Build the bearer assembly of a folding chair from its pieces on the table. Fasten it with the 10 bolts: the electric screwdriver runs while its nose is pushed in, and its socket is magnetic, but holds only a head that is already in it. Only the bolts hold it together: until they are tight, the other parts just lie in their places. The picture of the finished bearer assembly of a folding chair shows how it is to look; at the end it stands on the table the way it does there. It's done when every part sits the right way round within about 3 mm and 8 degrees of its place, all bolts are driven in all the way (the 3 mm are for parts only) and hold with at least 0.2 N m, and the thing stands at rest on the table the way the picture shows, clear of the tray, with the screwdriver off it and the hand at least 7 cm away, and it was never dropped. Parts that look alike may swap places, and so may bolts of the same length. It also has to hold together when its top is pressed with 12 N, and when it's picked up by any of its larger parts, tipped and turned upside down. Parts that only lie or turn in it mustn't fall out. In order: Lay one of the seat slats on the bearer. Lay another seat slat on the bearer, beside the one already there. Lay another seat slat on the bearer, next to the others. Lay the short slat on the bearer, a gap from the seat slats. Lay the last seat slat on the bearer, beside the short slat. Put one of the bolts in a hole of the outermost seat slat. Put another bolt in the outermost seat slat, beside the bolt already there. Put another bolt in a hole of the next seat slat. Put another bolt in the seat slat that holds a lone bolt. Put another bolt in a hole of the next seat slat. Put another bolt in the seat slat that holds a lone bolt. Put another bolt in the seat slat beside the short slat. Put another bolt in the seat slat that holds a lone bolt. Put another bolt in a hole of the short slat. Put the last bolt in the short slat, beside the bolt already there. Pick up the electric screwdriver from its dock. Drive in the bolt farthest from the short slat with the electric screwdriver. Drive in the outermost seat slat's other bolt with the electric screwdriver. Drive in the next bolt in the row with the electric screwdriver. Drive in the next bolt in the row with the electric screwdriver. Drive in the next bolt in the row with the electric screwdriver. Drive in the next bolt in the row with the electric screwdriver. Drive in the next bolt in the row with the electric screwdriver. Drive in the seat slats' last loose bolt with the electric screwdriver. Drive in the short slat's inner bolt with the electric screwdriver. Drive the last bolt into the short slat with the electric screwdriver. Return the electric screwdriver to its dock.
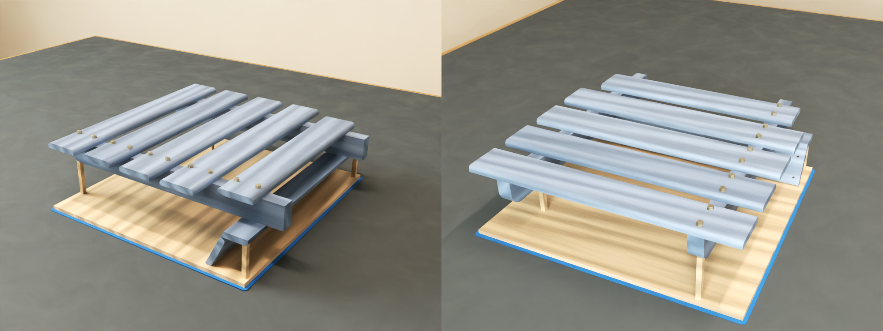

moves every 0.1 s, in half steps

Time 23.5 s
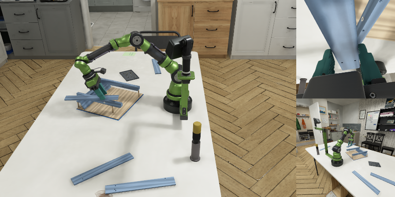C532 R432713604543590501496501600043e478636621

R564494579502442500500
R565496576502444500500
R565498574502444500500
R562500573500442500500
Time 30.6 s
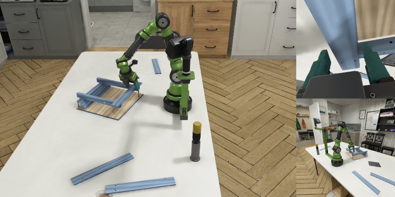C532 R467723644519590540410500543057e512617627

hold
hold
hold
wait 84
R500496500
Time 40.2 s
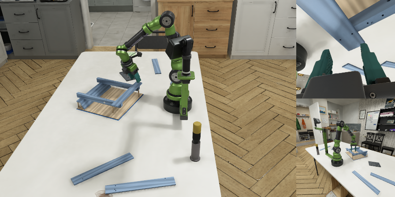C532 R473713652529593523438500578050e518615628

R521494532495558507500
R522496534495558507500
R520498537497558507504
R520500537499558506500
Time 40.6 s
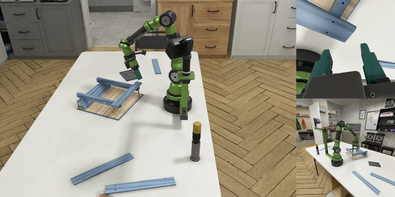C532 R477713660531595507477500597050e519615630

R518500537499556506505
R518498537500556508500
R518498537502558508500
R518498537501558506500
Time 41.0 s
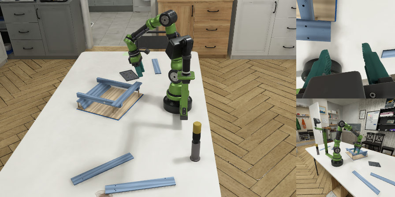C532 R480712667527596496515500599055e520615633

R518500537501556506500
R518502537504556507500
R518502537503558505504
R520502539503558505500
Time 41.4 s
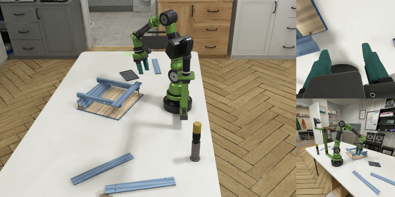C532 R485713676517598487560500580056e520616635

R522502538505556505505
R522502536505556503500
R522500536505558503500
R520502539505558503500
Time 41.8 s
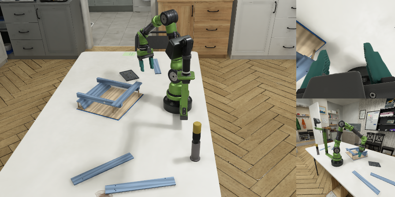C532 R490713684508598485588500548060e521616637

R521504541507556503500
R520504539506556501500
R522502538504558501505
R522504538504558501500
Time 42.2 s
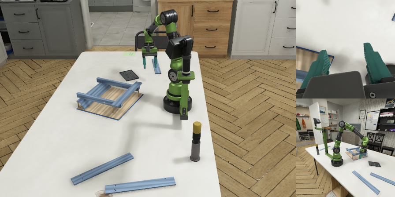C532 R494714692500599486600500506060e521616639

R522504538506558499500
R524504538506556499500
R524506538506556499497
R526506537504558499500
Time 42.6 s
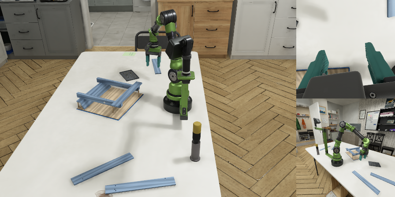C532 R499715701496600491593500464065e520617642

R527506539504558497500
R527504539504558497500
R527504539504556497500
R528506537504556497500
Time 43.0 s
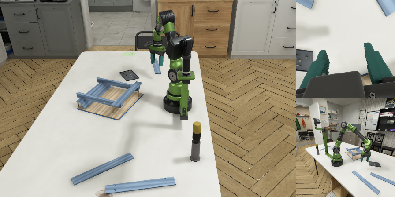C532 R504716708495600494573500432062e518618646

R530510535504558497500
R530508535502558498500
R530506535502558498500e496508521
R530506535502558498500
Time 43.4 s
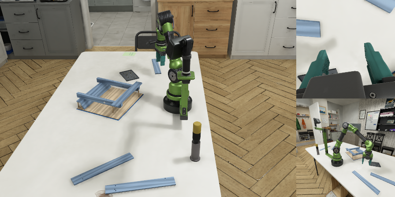C532 R511718717495600498532500405062e516620650

R529508533502558498500
R530506535502558498500
R530508537501556496500
R530508535499556496500
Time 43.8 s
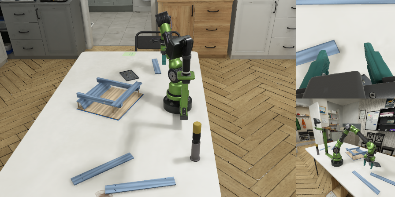C532 R517719723497600500494500400062e513623656

R531508532500558498500
R533510532500558498500
R531512532500558498500
R531512532500558498500
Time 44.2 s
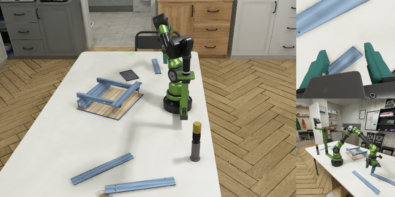C532 R525721731499600500448499415062e510628663

R533510532502558498500
R533510532502558498500
R533512532500556500500
R533514530500556500500
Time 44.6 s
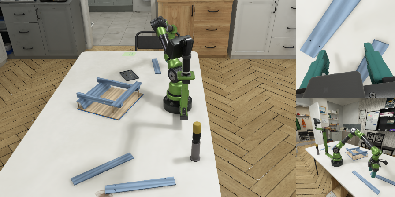C532 R532724738499600500417500445062e508635670

R532514528500558500500
R530516526500558500500
R532518526500558500500
R532520528500558498500
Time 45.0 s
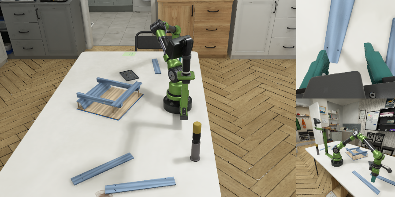C532 R538727743499600500402499480062e507642678

R530524526500554500500e493548536
R527526523500548500500
R521526520500538500500
R513522514502526500500
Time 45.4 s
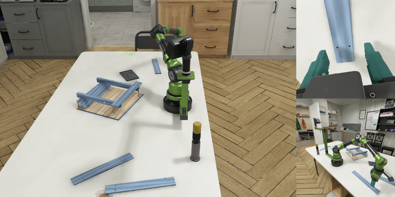C532 R544733749499600499402500518062e506651685

R508516507502514500500e492522510
R503508504500506500500
hold
R502500500
hold
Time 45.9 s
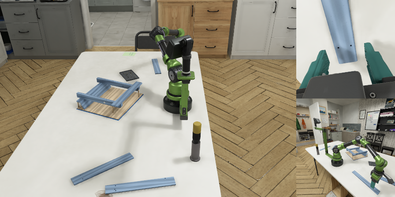C532 R545735750499600499403499523062e506655687

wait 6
R500500500500500500503
R500502498
R499504494500500500497
R500510490
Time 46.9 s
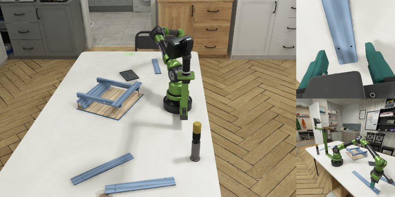C532 R544735749499600500403500523065e505654686

R499518484500500500493
R498526480
R497528476
R497526478
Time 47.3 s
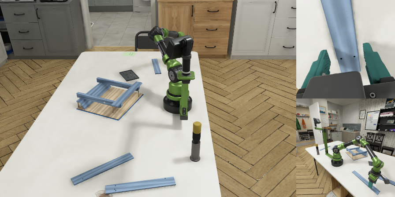C532 R544740745499600500403499523058e503654685

R497524484
R498522490
R499516496
R500510500
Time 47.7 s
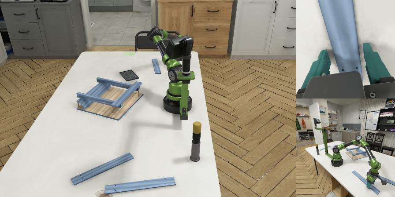C532 R544744742499600500403500523058e502655685

R500506502
hold
hold
R500500500500500500460
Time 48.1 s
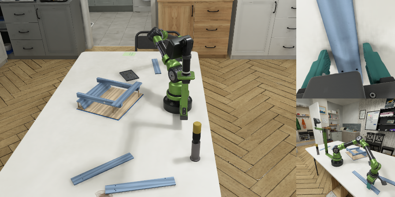C532 R544745743499600500403499523058e502656686

R500500500500500500460
R500500500500500500460
R500500500500500500460
R500500500500500500490
R500500500500500500490
R500500500500500500490
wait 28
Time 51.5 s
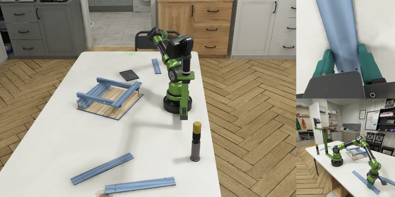C532 R544745743499600500403499523043e502656686

R498494498
R495486497500496498500
R491478496500488500500
R486472491500478500500
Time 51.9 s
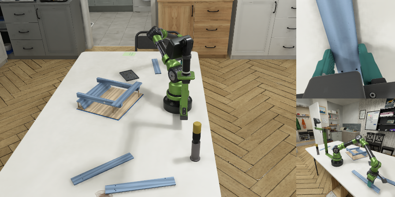C532 R543743742500600500402500519043e502654684

R480468484500464500500
R474468481500452500500
R469472480498446500500
R467476478498444500500
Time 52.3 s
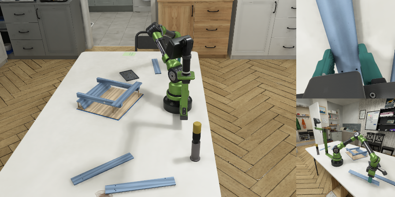C532 R537735738500600500402500481043e501646678

R467482478498442500500
R467484478500442500500
R467484478500442500500
R466484476498444500500
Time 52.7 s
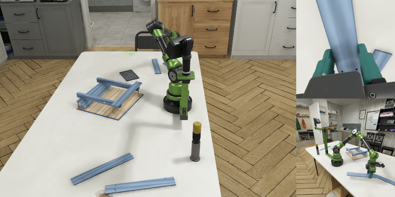C532 R529732733500600500420500441043e501638671

R466484474498444500500
R466484476500444500500
R464486477500442500500
R466486476498442500500
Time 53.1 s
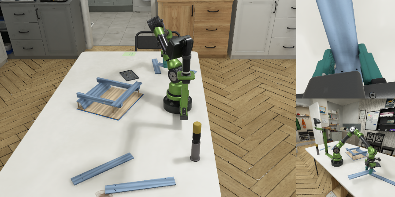C532 R522729728500600500452500412043e503632664

R466488474498444500500
R466488474500444500500
R466488473500442500500
R466488473498442500500
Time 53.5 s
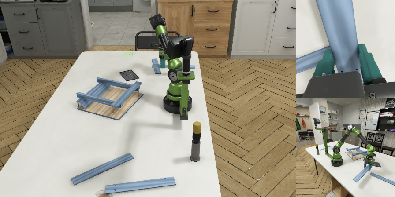C532 R515726722500600500494500400043e505627658

R468490474498444500500
R468490474500444500500
R468490474500442500500
R468488472500442500500
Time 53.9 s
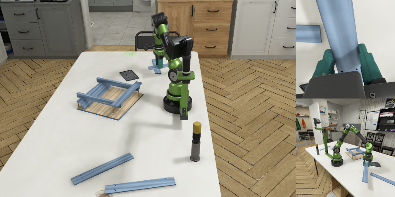C532 R508724716500600500536500407043e508623652

R468490472500444500500
R468492472498444500500
R468492472498442500500
R468490472500442500500
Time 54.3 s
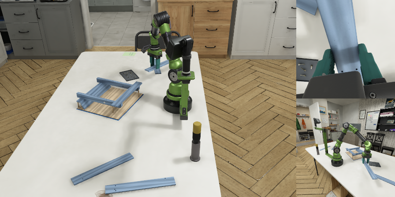C532 R502722711500600500568500427043e511621648

R469492470500444500500
R469492468500444500500
R469490468500444500500
R469490470500442500500
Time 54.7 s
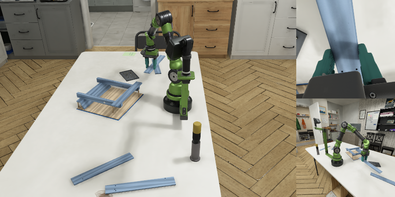C532 R494720703500600500594500467043e514618643

R469492470498442500500
R469494470498444500500
R469494470500444500500
R471494467500442500500
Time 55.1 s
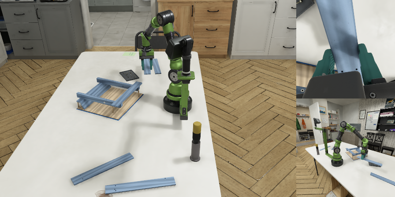C532 R487719696500600500599500510043e516617640

R471494467500442500500
R473494467500444500500
R475496467500444502500
R474496465500442502500
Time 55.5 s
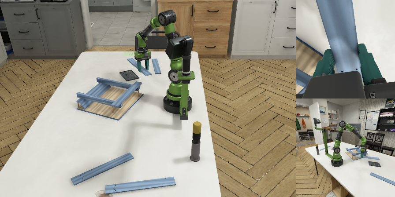C532 R482718690500600500589500546043e518616637

R474494465500442500500
R474494465500442500500
R473494467500444500500
R473496467500444500500
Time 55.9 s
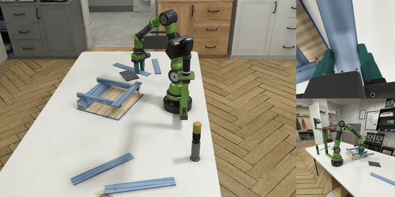C532 R476716682500600500556500583043e520616634

R472496465500442500500
R474496463500442500500
R474494463500444500500
R476494462498444500500
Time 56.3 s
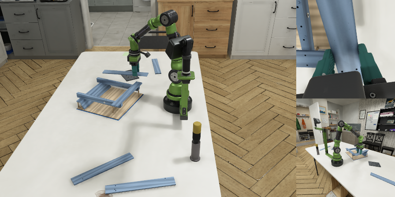C532 R470715674500600500516500599043e520615633

R476498464498442500500
R476500466500442502500
R476500466500442502500
R476500464500442500500
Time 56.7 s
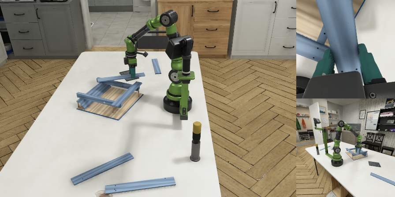C532 R465715666500600500472500596043e520615631

R474500465500444500500
R475502467500444500500
R476504466500442500500
R476506464498442500500
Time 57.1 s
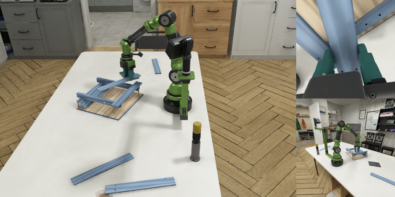C532 R460716658500600500434501575043e519615631

R476508462498446502500
R476514464500450502500
R481520469500458500500
R485520479500468500500
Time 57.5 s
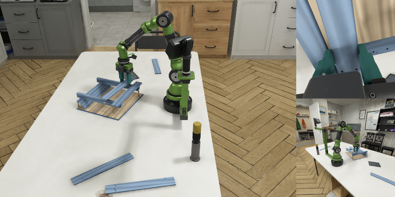C532 R455719651500600499413501548043e515616631

R489518486500482500500
R494518493500492500500
R498512498
hold
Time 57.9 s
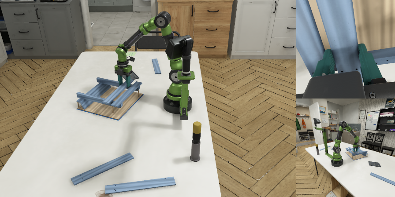C532 R454722650500600500410500543043e512617632

hold
R500500500
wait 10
R500502500
R500504502
R500504502
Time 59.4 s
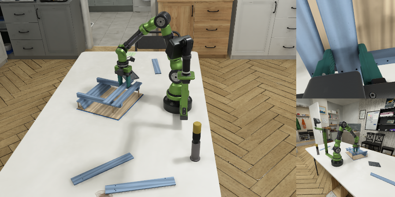C532 R454723650500600500410500543043e512617632

R500504502
R498506500
R498508500
R500506500
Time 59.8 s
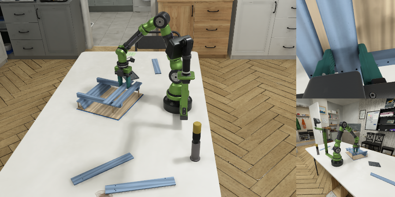C532 R454724650500600499410500543043e511617632

hold
hold
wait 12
R500502500500500500514
R500502500500500500504
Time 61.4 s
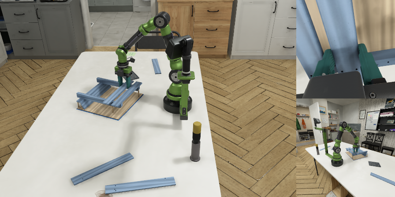C532 R454724650500600500410500543044e511617632

hold
hold
R502502500
hold
hold
